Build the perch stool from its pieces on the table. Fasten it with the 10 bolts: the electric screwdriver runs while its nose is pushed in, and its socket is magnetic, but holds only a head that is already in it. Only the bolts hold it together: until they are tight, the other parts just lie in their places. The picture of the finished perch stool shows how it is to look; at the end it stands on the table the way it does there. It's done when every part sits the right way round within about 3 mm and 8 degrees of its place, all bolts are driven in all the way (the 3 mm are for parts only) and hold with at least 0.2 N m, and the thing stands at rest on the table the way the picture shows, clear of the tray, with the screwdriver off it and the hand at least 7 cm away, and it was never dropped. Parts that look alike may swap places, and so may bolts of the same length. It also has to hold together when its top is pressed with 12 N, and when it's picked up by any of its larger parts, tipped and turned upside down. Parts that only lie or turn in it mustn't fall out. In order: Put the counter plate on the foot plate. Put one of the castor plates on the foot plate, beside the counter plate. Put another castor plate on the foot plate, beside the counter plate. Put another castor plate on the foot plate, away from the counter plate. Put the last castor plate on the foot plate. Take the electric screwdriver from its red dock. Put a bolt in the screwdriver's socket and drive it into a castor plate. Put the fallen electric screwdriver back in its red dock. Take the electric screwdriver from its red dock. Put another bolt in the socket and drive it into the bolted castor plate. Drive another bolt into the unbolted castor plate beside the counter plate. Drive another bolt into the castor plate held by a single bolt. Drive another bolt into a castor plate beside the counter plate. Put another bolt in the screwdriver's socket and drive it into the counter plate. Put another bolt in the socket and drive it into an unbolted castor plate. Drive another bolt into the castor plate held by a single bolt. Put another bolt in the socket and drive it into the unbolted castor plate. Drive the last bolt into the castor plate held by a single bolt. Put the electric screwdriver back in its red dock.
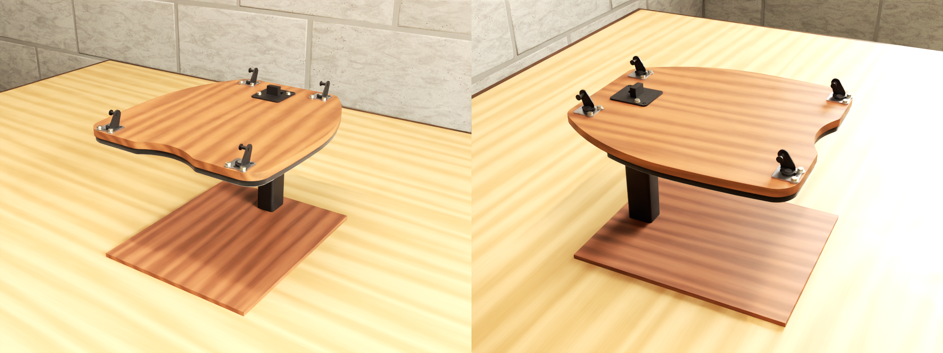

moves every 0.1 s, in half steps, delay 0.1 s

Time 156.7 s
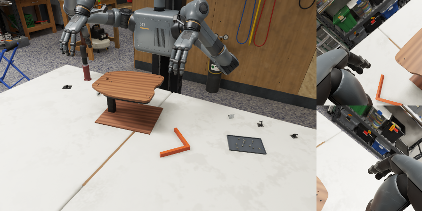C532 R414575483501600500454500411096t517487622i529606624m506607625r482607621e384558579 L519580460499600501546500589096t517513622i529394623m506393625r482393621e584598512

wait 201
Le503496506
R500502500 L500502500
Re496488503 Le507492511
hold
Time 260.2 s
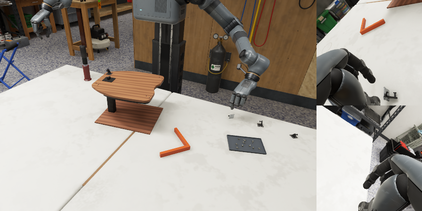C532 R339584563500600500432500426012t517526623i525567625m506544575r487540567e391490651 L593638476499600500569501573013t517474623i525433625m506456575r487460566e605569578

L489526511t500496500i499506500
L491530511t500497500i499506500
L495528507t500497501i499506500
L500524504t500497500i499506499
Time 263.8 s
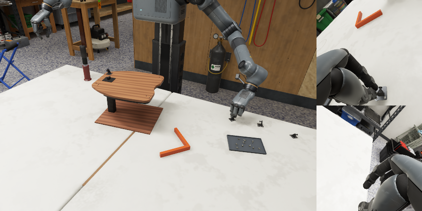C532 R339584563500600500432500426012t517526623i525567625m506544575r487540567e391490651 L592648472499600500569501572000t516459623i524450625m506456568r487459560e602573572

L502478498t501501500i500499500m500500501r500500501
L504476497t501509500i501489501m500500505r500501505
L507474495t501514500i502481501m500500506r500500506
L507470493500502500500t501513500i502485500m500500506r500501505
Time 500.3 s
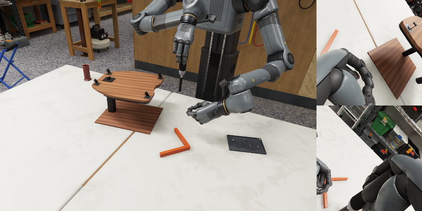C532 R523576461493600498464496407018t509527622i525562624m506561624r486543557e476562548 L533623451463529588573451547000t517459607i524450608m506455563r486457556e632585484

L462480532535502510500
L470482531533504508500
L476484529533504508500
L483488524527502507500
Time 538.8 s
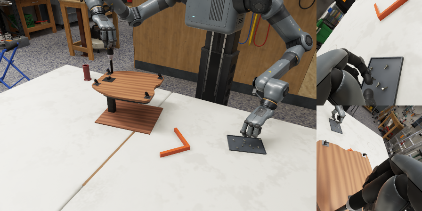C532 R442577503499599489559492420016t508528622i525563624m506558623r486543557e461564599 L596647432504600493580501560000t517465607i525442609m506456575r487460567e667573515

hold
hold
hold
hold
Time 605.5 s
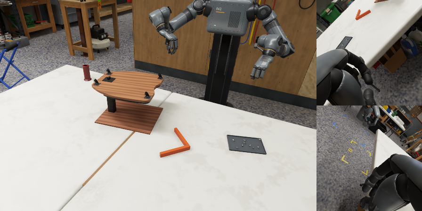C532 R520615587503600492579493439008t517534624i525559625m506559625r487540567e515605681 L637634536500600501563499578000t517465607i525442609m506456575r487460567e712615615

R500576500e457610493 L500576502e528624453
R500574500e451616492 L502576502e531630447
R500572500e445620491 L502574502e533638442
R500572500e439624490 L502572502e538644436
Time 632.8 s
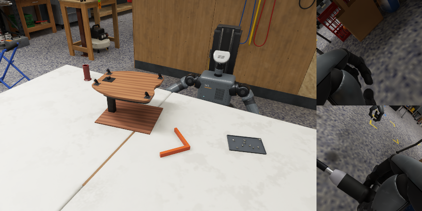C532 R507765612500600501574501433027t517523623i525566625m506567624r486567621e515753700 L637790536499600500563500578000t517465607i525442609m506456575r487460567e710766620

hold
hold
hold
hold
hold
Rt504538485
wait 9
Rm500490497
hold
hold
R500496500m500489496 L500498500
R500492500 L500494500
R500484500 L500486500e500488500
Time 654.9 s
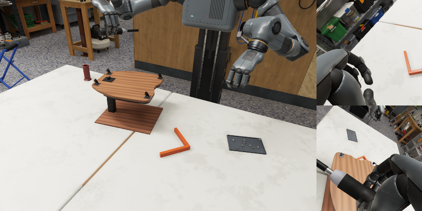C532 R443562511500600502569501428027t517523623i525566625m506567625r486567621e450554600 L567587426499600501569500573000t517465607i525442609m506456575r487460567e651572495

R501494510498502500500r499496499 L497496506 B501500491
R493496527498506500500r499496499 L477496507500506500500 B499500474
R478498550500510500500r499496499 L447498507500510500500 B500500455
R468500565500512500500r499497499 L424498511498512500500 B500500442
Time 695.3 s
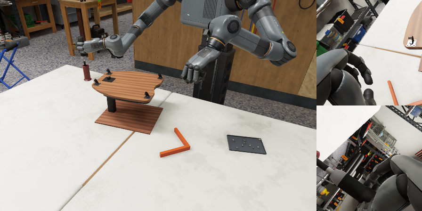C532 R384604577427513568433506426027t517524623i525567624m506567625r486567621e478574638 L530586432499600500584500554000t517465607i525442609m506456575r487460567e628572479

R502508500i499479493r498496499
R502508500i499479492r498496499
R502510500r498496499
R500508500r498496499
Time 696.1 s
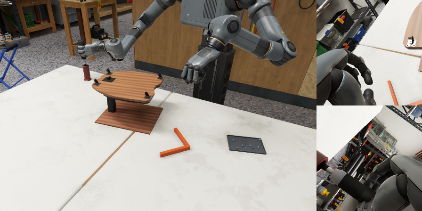C532 R385609577427513568433506426027t517524623i525567624m506567625r486567621e478575637 L530586432499600500584500554000t517465607i525442609m506456575r487460567e628572479

R502508500r498496499
R502510500t503537486r498496499
R500510500r498496499
R500510500r498496499
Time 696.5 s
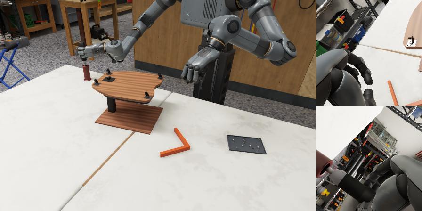C532 R385611577427513567433506426027t517524623i525567624m506567625r486567621e478575637 L530586432499600500584500554000t517465607i525442609m506456575r487460567e628572479

R500510498i499479493r498496499
R502508498i499479493r498496499
R502508500i499479493r498496499
R502508502r498496499
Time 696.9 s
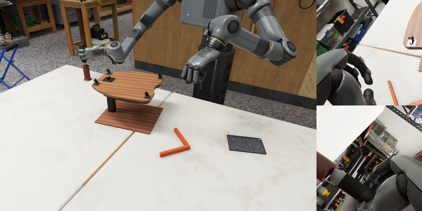C532 R385614577427513568433506426027t517524624i525567625m506567625r486567621e478576636 L530586432499600500584500554000t517465607i525442609m506456575r487460567e628572479

R500508502i499479492r498496499
R500510500i499479492r498496499
R500498500r498496499
Ri499479493r498496499
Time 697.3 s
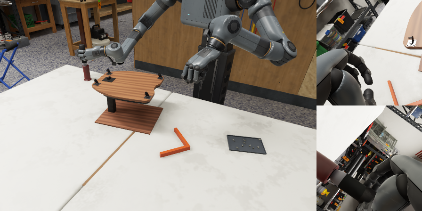C532 R385614577427513567433506426027t517524624i525566624m506567625r486567621e478576635 L530586432499600500584500554000t517465607i525442609m506456575r487460567e628572479

Ri499479493r498496499
Ri499479493r498496499
Ri499479493r498496499
Ri499479493r498496499
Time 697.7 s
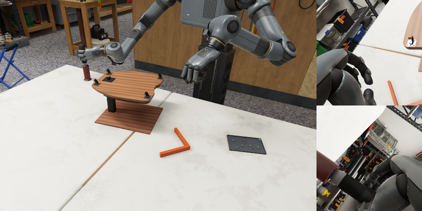C532 R384614577427513567433506426027t517524624i525567625m506567625r486567621e478576635 L530586432499600500584500554000t517465607i525442609m506456575r487460567e628572479

Rr498496499
Ri499479492r498496499
Ri499479492r498496499
Ri499479492r498496499
Rt504537486i499479493r498496499
Ri499479493r498496499
Ri499479493r498496499
Ri499479492r498496499
Ri499479492r498496499
Ri499479492r498496499
Rt505537485i499479492r498496499
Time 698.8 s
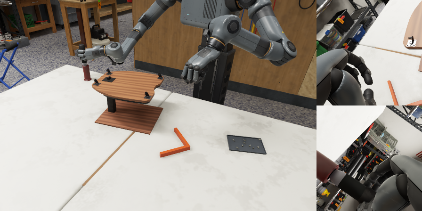C532 R384614577427513567433506426027t517524624i525566625m506567625r486567621e478576635 L530586432499600500584500554000t517465607i525442609m506456575r487460567e628572479

Rr498496499
Ri499479493r498496499
Ri499479493r498496499
Rr498496499
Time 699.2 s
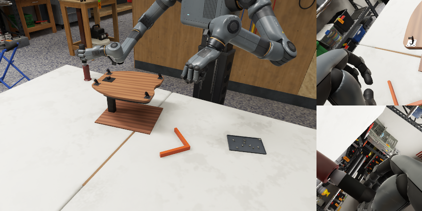C532 R384614577427513567433506426027t517524623i525567625m506567625r486567621e478576635 L530586432499600500584500554000t517465607i525442609m506456575r487460567e628572479

Rt504537486i499479492r498496499
Ri499479492r498496499
Ri499479492r498496499
Ri499479492r498496499
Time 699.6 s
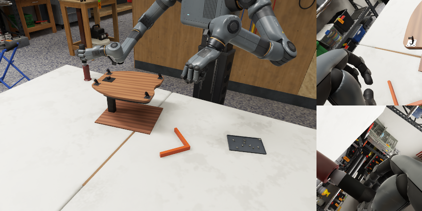C532 R384614577427513567433506426027t517524624i525567625m506567625r486567621e478576635 L530586432499600500584500554000t517465607i525442609m506456575r487460567e628572479

Rr498496499
Rr498496499
Rr498496499
Rr498496499
Rr498496499
Rr498496499
Rr498496499
Rr498496499
Rr498496499
Rr498496499
Rr498496499
Rr498496499
Rr498496499
Rr498496499
Rr498496499
Rr498496499
R502500500r498496499
Rr498496499
R502502498r498496499
R502504498r498496499
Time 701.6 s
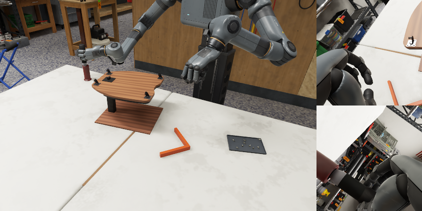C532 R385614577427513567433506426027t517524624i525567625m506567625r486566621e478577635 L530586432499600500584500554000t517465607i525442609m506456575r487460567e628572479

R500506500r498497499
R500498500i499479493r498497499
Ri499479493r498497499
Ri499479493r498497499
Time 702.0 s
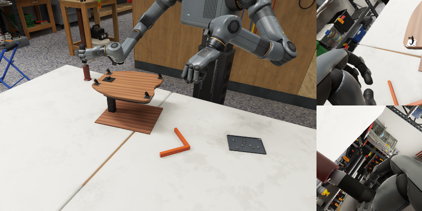C532 R385614577427513567433506426027t517524624i525567625m506567625r486567621e478577635 L530586432499600500584500554000t517465607i525442609m506456575r487460567e628572479

Rr498497499
Rr498497499
Ri499479492r498497499
Ri499479492r498497499
R500500500t502523493i500487496m500493498r499498500
Rt500504500i500498500m500499500r500499500
Rt500499500i500501500m500501500r500501500
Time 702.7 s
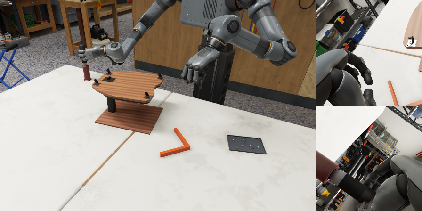C532 R385614577427513567433506426027t517523624i525567625m506568625r486567621e478577635 L530586432499600500584500554000t517465607i525442609m506456575r487460567e628572479

Rt500499500i500502500m500502500r500502500
Rt500499500i500502500m500502500r500503500
Rt500499500i500502500m500503500r500503500
Rt500494500i501507500m500507500r499507500
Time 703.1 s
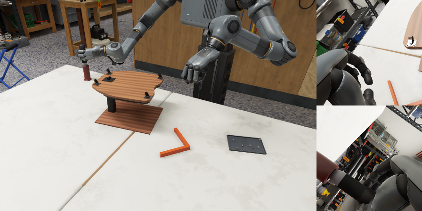C532 R385614577427513567433506426032t517521624i526569625m506570625r485569621e478577635 L530586432499600500584500554000t517465607i525442609m506456575r487460567e628572479

Rt500490499i501511500m500512500r499512500
Rt500487500i501515500m500515500r499514500
Rt500487500i501515500m500515500r499515500
Rm500509500
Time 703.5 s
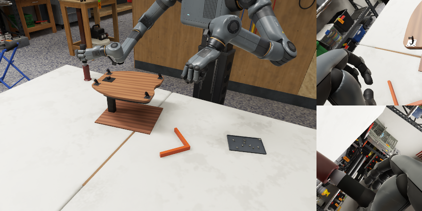C532 R385614577427513567433506426056t517510624i527582625m506583625r484582621e478577635 L530586432499600500584500554000t517465607i525442609m506456575r487460567e628572479

hold
hold
hold
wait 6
R509498493
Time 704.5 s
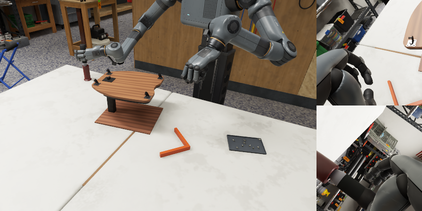C532 R385614577427513567433506426070t517503624i527590625m506590625r484590621e478577635 L530586432499600500584500554000t517465607i525442609m506456575r487460567e628572479

R518498484
R530496473
R536494466
R536492466
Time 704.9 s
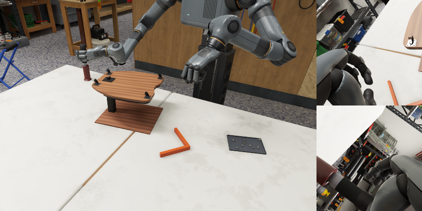C532 R389614573427513567433506426070t517503624i527590625m506590625r484590621e480579633 L530586432499600500584500554000t517465607i525442609m506456575r487460567e628572479

R534492468
R527494475
R523496481
R513498490
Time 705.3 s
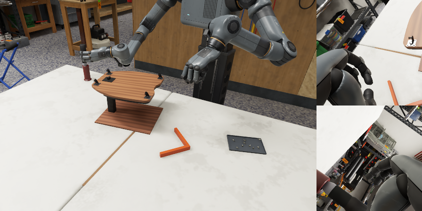C532 R396612566427513567433506426070t517503624i527590625m506590625r484590621e481581631 L530586432499600500584500554000t517465607i525442609m506456575r487460567e628572479

hold
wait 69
Ri500501500
Rt500496500i501505500m500504500r501492499
Rt500490500i501511500m500509500r503468488
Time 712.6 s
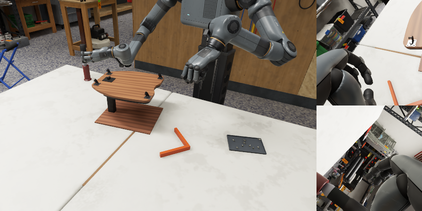C532 R397612565427513567433506426070t517503624i528590625m506590625r484590621e481581631 L530586432499600500584500554000t517465607i525442609m506456575r487460567e628572479

Rt500486499i501511500m500514500r504453465
Rt500488498i501511498m500514499r503461451
Rr501481462
hold
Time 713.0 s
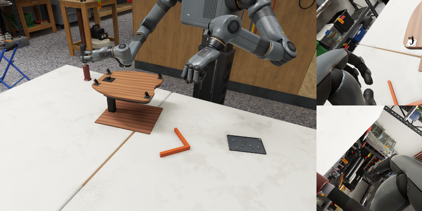C532 R398612565427513567433506426096t517489622i529603624m506605625r487541581e481581631 L530586432499600500584500554000t517465607i525442609m506456575r487460567e628572479

Rr500499493
Rr500500495
hold
hold
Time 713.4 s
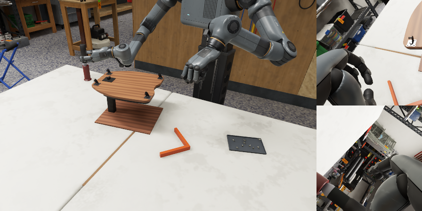C532 R397612565427513567433506426096t517487622i529604624m506607624r487540568e481581631 L530586432499600500584500554000t517465607i525442609m506456575r487460567e628572479

hold
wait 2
R500496500t500503501i500498500m500496500
R500482500t500509502i499492501m500490501
R500466500496500498500t500512501i499490500m500487500
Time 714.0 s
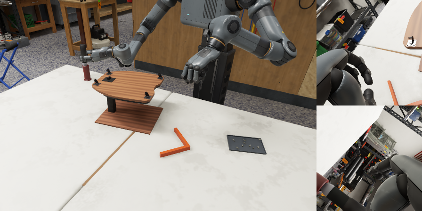C532 R397611565427513567433506426094t517490623i528599626m506603624r487540567e481581631 L530586432499600500584500554000t517465607i525442609m506456575r487460567e628572479

R500458500485502490500t500511501i499492499m500488500
R500452502476506483500t500504500m500495500
R495446505472508478500t500505500i500501499m500496500e497494508
R493442509472508478500t500501500m500499500
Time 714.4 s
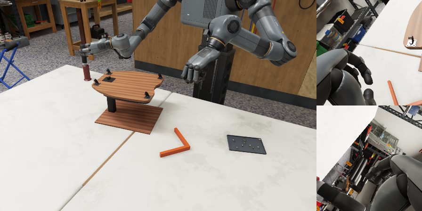C532 R397601566432532566431503428075t517500624i528591625m506593625r487540567e481580633 L530586432499600501584500554000t517465607i525442609m506456575r487460567e628572479

R491442509472508478500t500512501i500496501m500494500r500500498
R491448507472508478500t501525499i499488500m500488499r500500497
R491450507470508478500t502536496i499482500m500483498r500500497
R491456509472508478500t501527496i499486499r500500497
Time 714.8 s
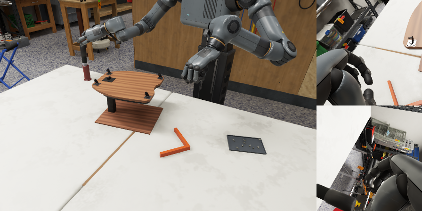C532 R396590567444557560427499432042t518522623i527581625m506581624r487540564e481580632 L530586432499600500584500554000t517465607i525442609m506456575r487460567e628572479

R491462509472508478500t499481500i501509499m500509501r500500502
R491466507472508478500r500500503
R491470507472508478500
R491478509472508478500
